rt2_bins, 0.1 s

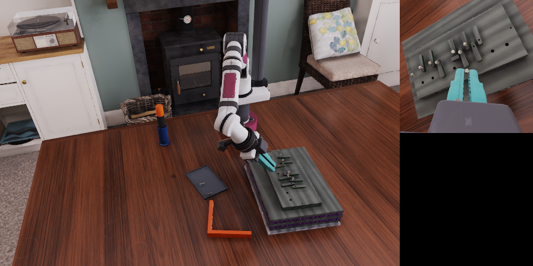R 451 -54 923, -2 59 -81, 78 -50 -38, 6. Camera 1127 -416 1604, -79 17 -59, 25 97 -5

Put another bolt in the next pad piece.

0 132 138 125 125 110 147 255
